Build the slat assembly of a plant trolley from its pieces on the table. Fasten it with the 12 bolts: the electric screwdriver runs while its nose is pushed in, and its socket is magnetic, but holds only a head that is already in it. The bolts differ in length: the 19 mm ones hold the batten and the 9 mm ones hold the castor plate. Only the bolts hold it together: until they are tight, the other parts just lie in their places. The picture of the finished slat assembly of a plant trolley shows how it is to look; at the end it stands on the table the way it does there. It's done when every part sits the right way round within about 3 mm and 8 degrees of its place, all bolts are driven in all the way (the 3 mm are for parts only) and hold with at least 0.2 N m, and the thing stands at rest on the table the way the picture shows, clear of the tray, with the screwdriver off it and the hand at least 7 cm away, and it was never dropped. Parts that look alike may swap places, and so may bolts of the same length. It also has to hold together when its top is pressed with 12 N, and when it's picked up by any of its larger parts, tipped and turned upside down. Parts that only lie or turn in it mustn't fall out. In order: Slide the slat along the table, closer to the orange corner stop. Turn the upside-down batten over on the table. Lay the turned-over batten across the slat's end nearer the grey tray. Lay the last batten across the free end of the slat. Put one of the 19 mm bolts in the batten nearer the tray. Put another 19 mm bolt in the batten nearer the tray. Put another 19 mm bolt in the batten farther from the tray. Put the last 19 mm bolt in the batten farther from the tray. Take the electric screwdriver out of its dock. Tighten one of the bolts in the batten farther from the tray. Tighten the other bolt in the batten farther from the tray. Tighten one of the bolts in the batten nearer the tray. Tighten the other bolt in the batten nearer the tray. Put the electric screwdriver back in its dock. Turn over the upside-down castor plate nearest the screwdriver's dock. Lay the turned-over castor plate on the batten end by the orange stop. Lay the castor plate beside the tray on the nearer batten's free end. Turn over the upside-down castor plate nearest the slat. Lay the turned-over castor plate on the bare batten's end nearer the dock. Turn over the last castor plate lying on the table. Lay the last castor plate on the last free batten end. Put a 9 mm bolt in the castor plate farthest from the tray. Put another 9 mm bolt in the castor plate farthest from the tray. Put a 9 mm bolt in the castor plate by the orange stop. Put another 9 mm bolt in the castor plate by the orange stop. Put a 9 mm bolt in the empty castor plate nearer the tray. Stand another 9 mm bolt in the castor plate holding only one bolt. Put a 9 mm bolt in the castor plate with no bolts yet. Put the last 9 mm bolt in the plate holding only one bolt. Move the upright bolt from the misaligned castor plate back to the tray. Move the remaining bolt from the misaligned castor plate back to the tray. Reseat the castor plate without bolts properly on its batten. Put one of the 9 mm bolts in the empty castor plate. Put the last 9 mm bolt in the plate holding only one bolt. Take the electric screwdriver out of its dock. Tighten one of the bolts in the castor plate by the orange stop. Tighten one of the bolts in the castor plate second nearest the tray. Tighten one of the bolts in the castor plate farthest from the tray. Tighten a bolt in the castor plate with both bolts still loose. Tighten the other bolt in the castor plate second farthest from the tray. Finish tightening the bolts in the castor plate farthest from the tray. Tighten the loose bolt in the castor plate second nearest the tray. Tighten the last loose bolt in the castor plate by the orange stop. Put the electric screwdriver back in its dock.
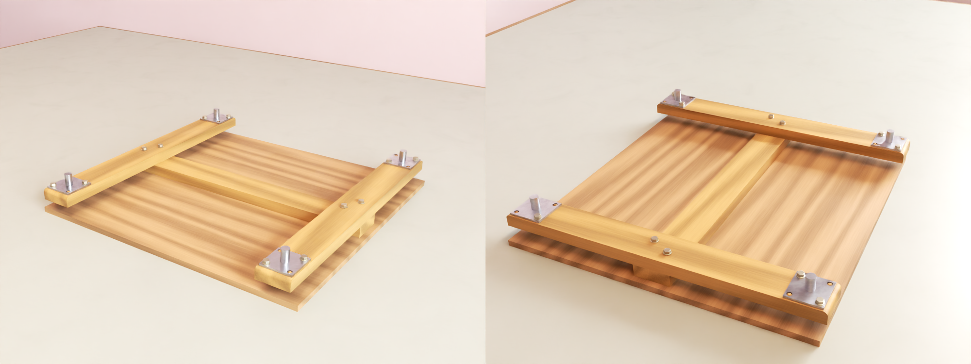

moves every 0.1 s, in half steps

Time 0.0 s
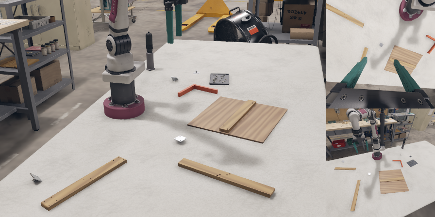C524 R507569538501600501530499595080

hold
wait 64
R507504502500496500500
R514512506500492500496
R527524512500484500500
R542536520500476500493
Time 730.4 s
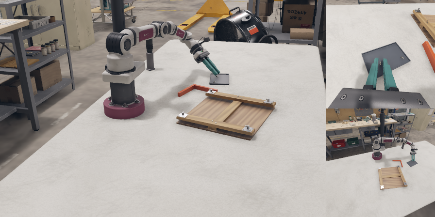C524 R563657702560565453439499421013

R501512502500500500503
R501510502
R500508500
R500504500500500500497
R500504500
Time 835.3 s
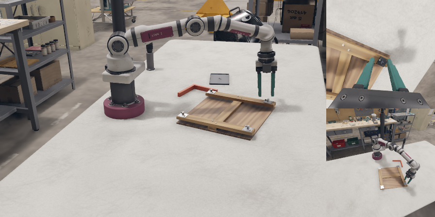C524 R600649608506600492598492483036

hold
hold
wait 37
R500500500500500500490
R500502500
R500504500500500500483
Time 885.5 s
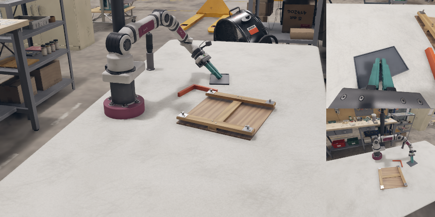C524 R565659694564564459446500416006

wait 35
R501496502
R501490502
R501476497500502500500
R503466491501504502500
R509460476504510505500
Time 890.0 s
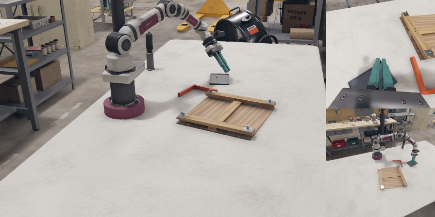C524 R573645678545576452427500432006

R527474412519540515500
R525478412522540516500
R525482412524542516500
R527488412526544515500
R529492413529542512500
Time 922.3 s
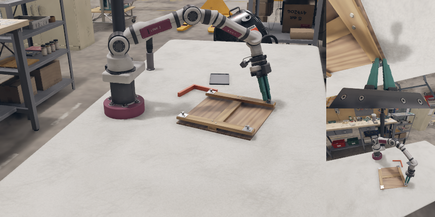C524 R602653608522593471582498557010

hold
hold
hold
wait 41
R500498500
R499494503
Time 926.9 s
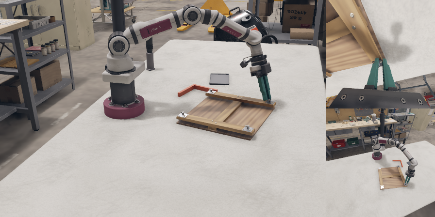C524 R602653608522593471582498557010

R497488503
R497478505
R498464507500500500503
R499448509
R499436517500498500510
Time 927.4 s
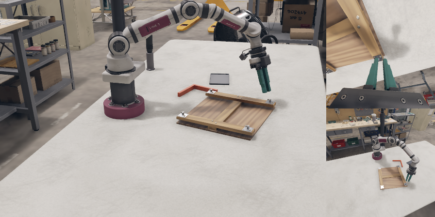C524 R601643610523593471582498558020

R499426530501494502500
R497420543501492502510
R490420554501490502500
R484424564501490502510
R482428571501488502500
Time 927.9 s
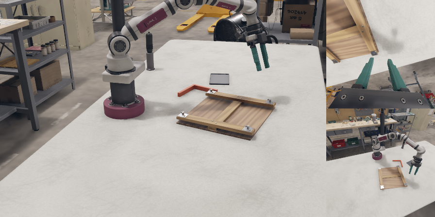C524 R599623623524593473576499564041

R479430574501488502510
R475434575501488502500
R474438577503486501510
R472440576503486501500
R467442575501486502507
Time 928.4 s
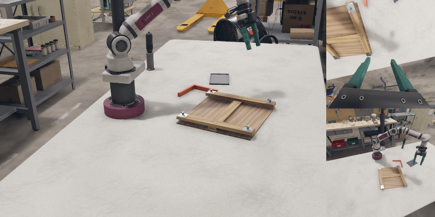C524 R591605643527594477568498573067

R461444577501486502500
R460448580501486504500
R458450585501486504500
R456454585503486501500
R452458582503484501500
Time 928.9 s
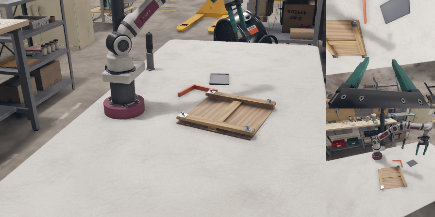C524 R580592665529594482557498582068

R452462580501484502505
R450466581501484502500
R446470582501486504500
R441472579501486504500
R436478577501484502497
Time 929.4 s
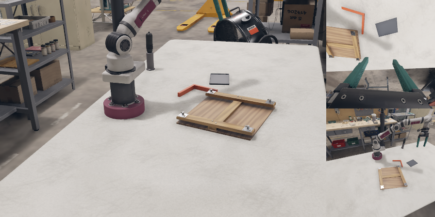C524 R565583686529595486545499589073

R434480575501484502500
R431484574501484504500
R429488573501484504500
R426492572503484501500
R424496570503484501500
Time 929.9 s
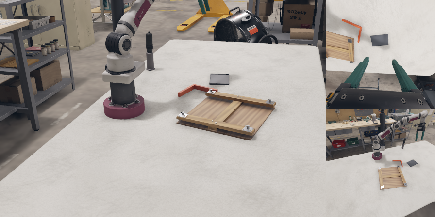C524 R545579705530595491531499595070

R420498567501484504500
R417502564501484504500
R416506560501484502500
R415512556501484502500
R416520554501484504500
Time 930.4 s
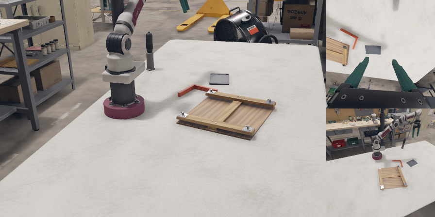C524 R523581721530595495517499599070

R415526550501484504500
R416528547501484502500
R416530547501484504500
R413532544501484504500
R412532540501484504500
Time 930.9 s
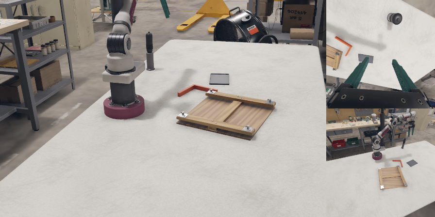C524 R500589733528596500503500600070

R411538537501484502500
R413546530501484502500
R415550525501484504500
R417554522501484504500
R418560520501486504500
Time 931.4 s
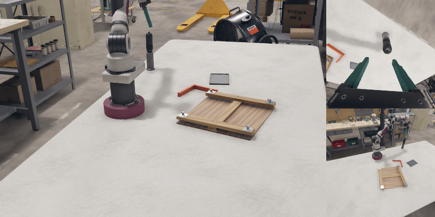C524 R477602739527596503488500599070

R423566516501486504500
R433568513501488502500
R444566507501490502500
R459556502501492502500
R473540502501494502500
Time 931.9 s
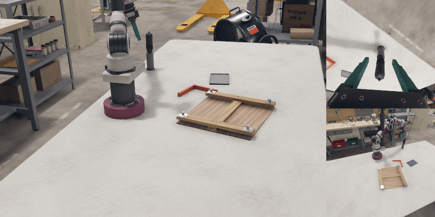C524 R462618741526596506479500598070

R485524500
R496510499501498502500
R500502500
hold
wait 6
R500500500500500500503
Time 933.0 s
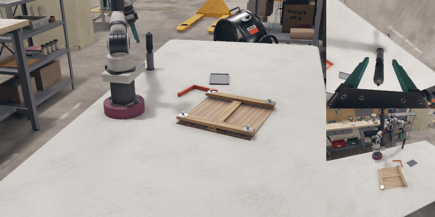C524 R460620741525597506478499598070

R504504501
R511506503500500500492
R525512505
R537520509500500500482
R543526511
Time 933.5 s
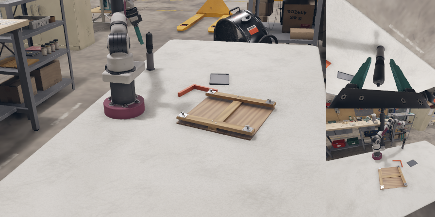C524 R466624743525597506478499598055

R545528511500500500497
R545528509
R540522508
R532514507
R520510504
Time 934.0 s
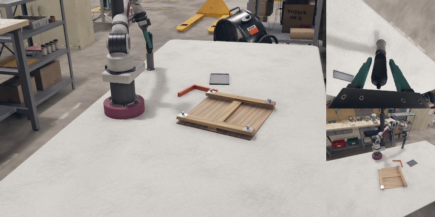C524 R477629745524597506478500598052

R512506505
R508504504
R504502501
hold
hold
hold
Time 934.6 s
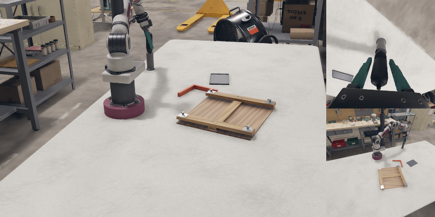C524 R478630745525597506478499598052

hold
R500500500500500500460
R500500500500500500460
R500500500500500500460
R501500502500500500490
R501500502500500500490
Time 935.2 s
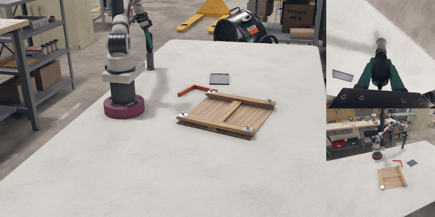C524 R478630745525597506478500598035

R501500502502500499490
hold
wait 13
R501498502
R500492500
R500478500
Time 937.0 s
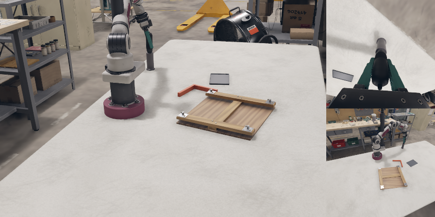C524 R478630745525597506478499598035

R500462500
R498444501
R497432499
R501426497
R508422498
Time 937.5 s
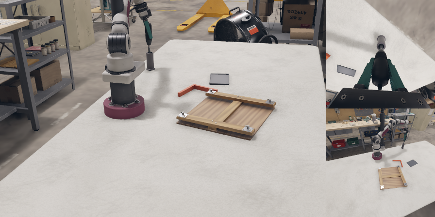C524 R478615745525597507478499598035

R522430491498500501500
R539446484498498501500
R562466476496496501500
R580478468496494501500
R587488458496494501500
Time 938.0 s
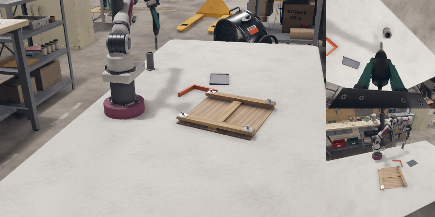C524 R491603740523597505475500597035

R589492449496496501500
R588494445496496501500
R584496442498496501500
R583498436498496501500
R579498431498496501500
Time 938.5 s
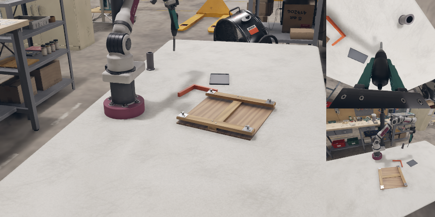C524 R514602726521598505471502596035

R573498427499496503500
R568498422
R565502419498498501500
R561504416498498501500
R556506413498498501500
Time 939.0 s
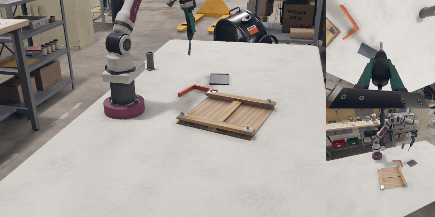C524 R533603706520598506468501595035

R551508410498498501500
R545510408500498500500
R539512404
R534512403500500500500
R528510403500502500500
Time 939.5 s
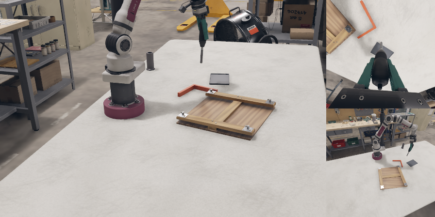C524 R545606681519598508466499594035

R521512401499502498500
R518516398501502497500
R512520398501502497500
R506522400499502496500
R498524408497504497500
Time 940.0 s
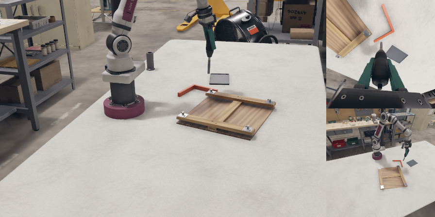C524 R550611655522597510468498595035

R493524416499504496500
R492518435
R494510456497502499500
R497504476
hold
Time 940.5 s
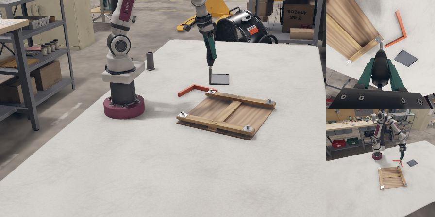C524 R549615640525597509470499595035

hold
hold
hold
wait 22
R500502500
R500508500
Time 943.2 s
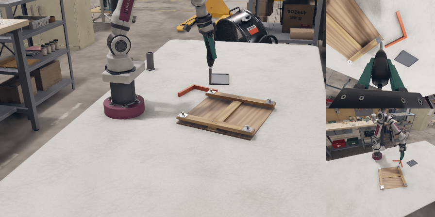C524 R549615640525597508470499595035

R498514501
R498520501
R498522501501500497500
R499518503
R499512503
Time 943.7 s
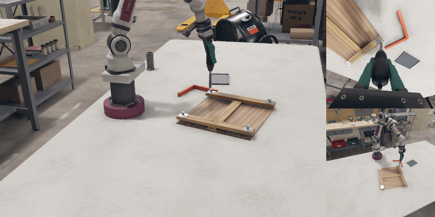C524 R548621640526596509470499595035

R500508500
R502504499
R500502500
hold
R500502500
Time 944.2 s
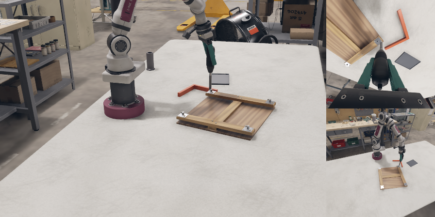C524 R549622640526596509470499595035

R501502502
hold
R498504501
R497504499
R499504498
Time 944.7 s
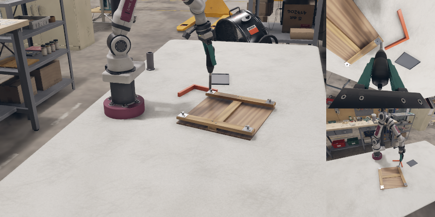C524 R548622640526596509470499595035

R501506497
hold
R498506501
hold
R498508501
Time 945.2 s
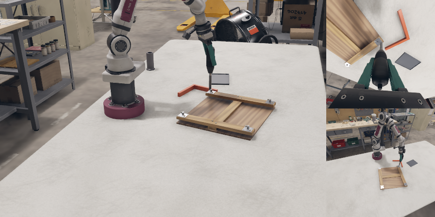C524 R548623640526596509470499595035

R500508500
hold
R501506502
hold
hold
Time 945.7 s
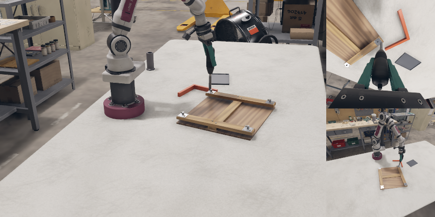C524 R548623640526596508470500595035

hold
hold
hold
hold
hold
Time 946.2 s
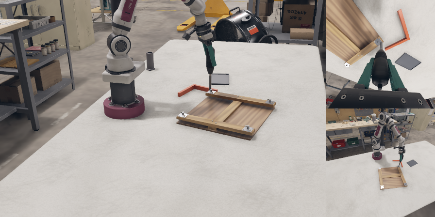C524 R548623640526596508470500595035

hold
R500506500
hold
hold
hold
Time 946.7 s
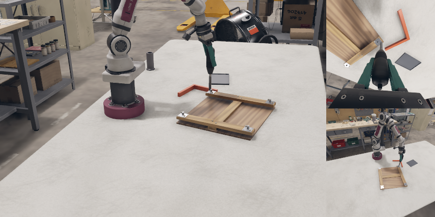C524 R548624640526596509470499595035

R500506500
hold
hold
hold
hold
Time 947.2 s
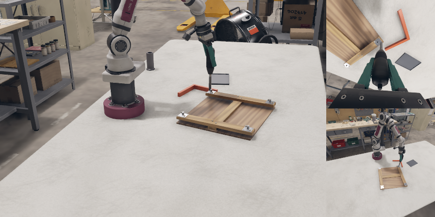C524 R548624640526596509470499595035

hold
hold
hold
hold
hold
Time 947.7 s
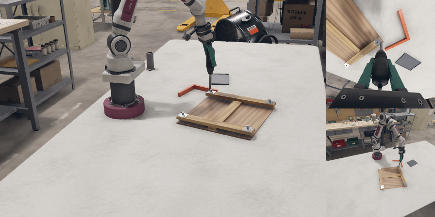C524 R548624640526596509470499595035

R500506500
hold
hold
hold
hold
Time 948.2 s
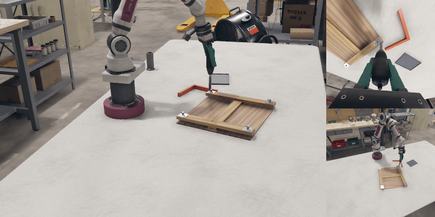C524 R548624640526596509470499595035

R498506501
hold
hold
hold
R500506500
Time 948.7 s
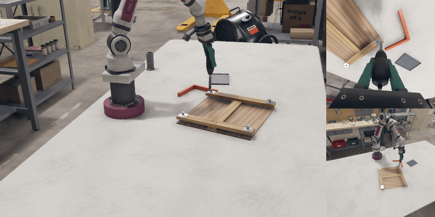C524 R548624640526596509469499595035

hold
hold
hold
hold
hold
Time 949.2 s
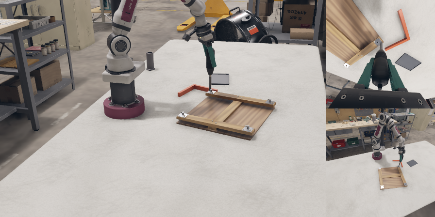C524 R548624640526596509470499595035

hold
R500506500
hold
hold
hold
